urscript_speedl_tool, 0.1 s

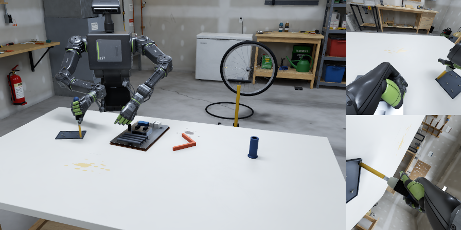R -546 565 1479, -91 26 -32, 35 7 -94, 0, tips 65 97 77, 22 31 74, 5 29 63, -11 28 59, -27 38 70. L -297 618 1489, -62 77 14, 10 -10 99, 0, tips 21 -44 80, 17 -47 124, 6 -44 74, -10 -40 66, -22 -38 60. Base. Camera 1476, 0 36 93, 100 0 0

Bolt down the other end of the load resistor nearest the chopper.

speedl(in_tool([0.001, -0.011, 0.006, -0.05, 0.03, -0.01]), a=5) # right
rq_move(254) # right
set_thumb([0.000, 0.000, 0.000]) # right
set_index([0.000, 0.000, 0.000]) # right
set_middle([0.000, 0.000, 0.000]) # right
set_ring([0.000, 0.000, 0.000]) # right
set_little([0.000, 0.000, 0.000]) # right
speedl(in_tool([0.000, 0.000, 0.000, 0.00, 0.00, 0.00]), a=5) # left
rq_move(255) # left
set_thumb([0.000, 0.000, 0.000]) # left
set_index([0.000, 0.000, 0.000]) # left
set_middle([0.000, 0.000, 0.000]) # left
set_ring([0.000, 0.000, 0.000]) # left
set_little([0.000, 0.000, 0.000]) # left
set_base([0.000, 0.000, 0.00])
